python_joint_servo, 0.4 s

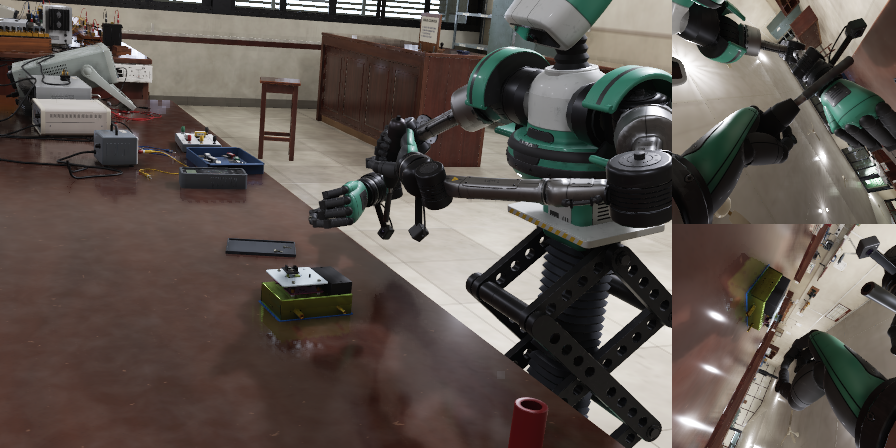R joints 45 53 -66 121 -24 -35 -1, 555 -84 118, 96 -16 -24, 17 99 2, 0, tips 18 40 106, 19 53 108, 6 44 64, -10 42 57, -22 42 52. L joints 81 55 -88 112 13 36 -23, 475 -31 266, 62 -78 8, 78 60 -16, 0, tips 35 -64 103, 20 -39 66, 5 -38 66, -9 -34 61, -22 -32 59. Torso joints 210. Base. Camera 1105 1400 540, -37 -89 -26, -93 36 8
right.servo_j([0.791, 0.917, -1.159, 2.117, -0.413, -0.613, -0.012])
right.gripper.move(0.000)
right.move_thumb(0.018, 0.040, 0.106)
right.move_index(0.019, 0.053, 0.108)
right.move_middle(0.006, 0.044, 0.064)
right.move_ring(-0.010, 0.042, 0.057)
right.move_little(-0.022, 0.042, 0.052)
left.servo_j([1.406, 0.963, -1.529, 1.949, 0.224, 0.626, -0.405])
left.gripper.move(0.000)
left.move_thumb(0.035, -0.064, 0.103)
left.move_index(0.020, -0.039, 0.066)
left.move_middle(0.005, -0.038, 0.066)
left.move_ring(-0.009, -0.034, 0.061)
left.move_little(-0.022, -0.032, 0.059)
torso.move(0.210)
base.move(0.000, 0.000, 0.000)

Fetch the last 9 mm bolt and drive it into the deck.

right.servo_j([0.787, 0.914, -1.159, 2.113, -0.418, -0.612, -0.010])
right.move_thumb(0.018, 0.043, 0.104)
right.move_index(0.020, 0.049, 0.106)
right.move_ring(-0.010, 0.042, 0.058)
right.move_little(-0.022, 0.041, 0.052)
left.servo_j([1.284, 0.966, -1.485, 1.982, 0.314, 0.607, -0.558])
left.move_thumb(0.034, -0.065, 0.102)
left.move_index(0.020, -0.045, 0.058)
left.move_middle(0.005, -0.045, 0.059)
left.move_ring(-0.010, -0.041, 0.054)
left.move_little(-0.022, -0.040, 0.049)
torso.move(0.211)
